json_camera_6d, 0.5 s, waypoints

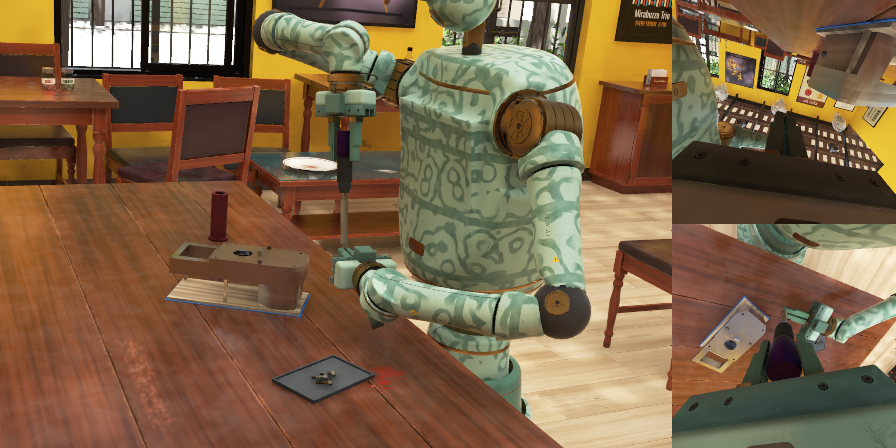R 17 -131 1668, -1 100 7, 81 5 -58, 35. L 19 59 1673, -32 -30 90, -94 2 -33, 4. Base. Camera 1423, 8 -95 -29
{"right": {"position": [0.017, -0.131, 1.668], "rotation": [0.583, -0.047, 0.811, 0.812, 0.050, -0.581], "gripper": 0.035}, "left": {"position": [0.019, 0.059, 1.673], "rotation": [-0.079, 0.953, 0.291, -0.943, 0.024, -0.333], "gripper": 0.004}, "base": [0.000, 0.000, 0.000]}

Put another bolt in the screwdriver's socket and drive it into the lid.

{"right": {"position": [0.018, -0.128, 1.660], "rotation": [0.450, -0.066, 0.890, 0.893, 0.051, -0.448], "gripper": 0.025}, "left": {"position": [0.019, 0.058, 1.673], "rotation": [-0.079, 0.953, 0.293, -0.943, 0.024, -0.333], "gripper": 0.000}, "base": [0.000, 0.000, 0.000]}
